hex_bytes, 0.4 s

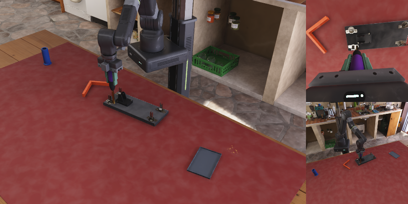R -196 824 1310, 1 100 1, 83 0 -55, 30. Base. Camera 971, 0 59 81, 100 0 0

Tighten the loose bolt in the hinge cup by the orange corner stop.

7FD8027AE800800800FFE800800800
